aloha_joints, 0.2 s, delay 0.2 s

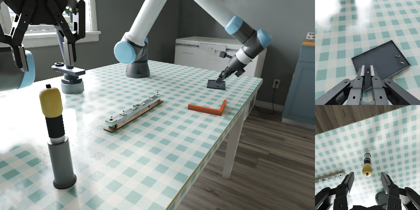R joints -14 -8 108 100 90 1, 508 -392 276, -1 0 -100, -26 -97 0, 63. L joints -16 31 96 92 105 -20, 546 487 46, -59 9 -80, 14 99 0, 11. Camera 843 -585 342, -49 78 -39, 84 54 3
[-0.287, 0.538, 1.672, 1.614, 1.824, -0.353, 0.13, -0.241, -0.135, 1.879, 1.738, 1.572, 0.024, 0.73]

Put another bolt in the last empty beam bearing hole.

[-0.289, 0.548, 1.677, 1.629, 1.825, -0.355, 0.13, -0.241, -0.135, 1.878, 1.737, 1.572, 0.024, 0.73]
